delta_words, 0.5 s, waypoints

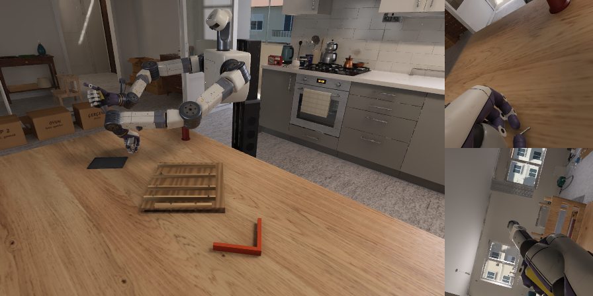R -575 280 1156, 6 -44 -90, -99 12 -12, 0, tips 67 94 80, 21 40 81, 5 40 80, -11 38 78, -29 45 75. L -419 564 1126, -1 100 -1, -17 -1 -99, 2, tips 18 -36 105, 18 -60 107, 7 -46 63, -10 -43 56, -22 -42 51. Base. Camera 564, 1 43 90, 100 -1 0

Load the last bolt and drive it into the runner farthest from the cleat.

R up 1 tipaway 0t499500501i500499496m499501495r499500494l500500499 L left 1 up 26 near 1 ccw 28 open 1t500501501i500500501m500502510r500504508l501503508 B500500500
